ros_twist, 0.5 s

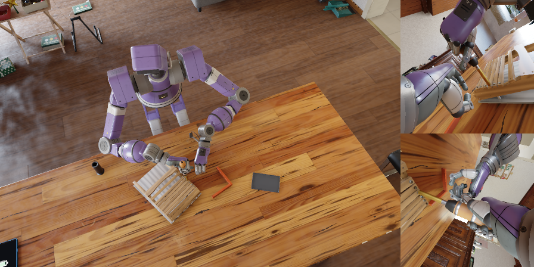R 556 -25 964, 92 15 -36, -18 98 -5, 0, tips 66 96 78, 21 32 75, 5 28 62, -11 28 52. L 499 41 866, 39 -22 -89, -77 45 -45, 2, tips 18 -34 106, 18 -60 108, 7 -43 74, -10 -40 66. Base. Camera 1224 -98 2397, -52 12 -84, 34 94 -7

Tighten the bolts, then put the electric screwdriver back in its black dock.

right_twist: {linear: {x: 0.000, y: 0.001, z: 0.002}, angular: {x: 0.00, y: 0.00, z: 0.00}}
right_gripper: {position: 0.000}
right_thumb: {thumb_x: 0.000, thumb_y: 0.000, thumb_z: 0.000}
right_index: {index_x: 0.000, index_y: 0.000, index_z: 0.000}
right_middle: {middle_x: 0.000, middle_y: 0.000, middle_z: 0.000}
right_ring: {ring_x: 0.000, ring_y: 0.000, ring_z: 0.000}
left_twist: {linear: {x: 0.000, y: 0.000, z: 0.000}, angular: {x: 0.00, y: 0.00, z: 0.00}}
left_gripper: {position: 0.002}
left_thumb: {thumb_x: 0.000, thumb_y: 0.000, thumb_z: 0.000}
left_index: {index_x: 0.000, index_y: 0.000, index_z: 0.000}
left_middle: {middle_x: 0.000, middle_y: 0.000, middle_z: 0.000}
left_ring: {ring_x: 0.000, ring_y: 0.000, ring_z: 0.000}
cmd_vel: {linear: {x: 0.000, y: 0.000}, angular: {z: 0.000}}
